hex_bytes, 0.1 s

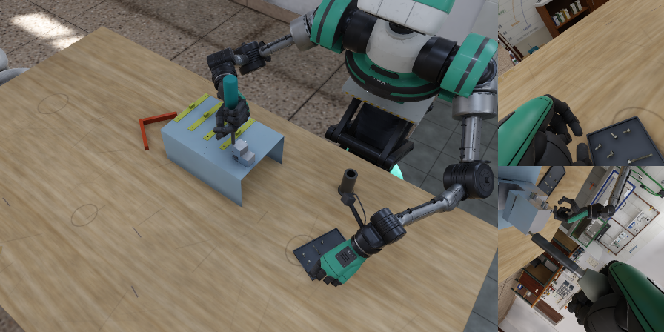R -75 716 669, -46 11 -88, 88 15 -44, 0, tips 16 49 121, 24 46 124, 5 37 119, -10 39 74, -22 37 71. L 182 968 436, -13 97 18, 81 0 59, 3, tips 18 -34 106, 18 -60 108, 6 -44 74, -10 -40 66, -22 -39 59. Base. Camera 1013, -1 78 62, 100 1 0

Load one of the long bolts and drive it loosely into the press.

800800800800800800FFF800800800800800800800800800800800800800800800800800800800800800F99800800800800800800800800800800800800800800800800800800
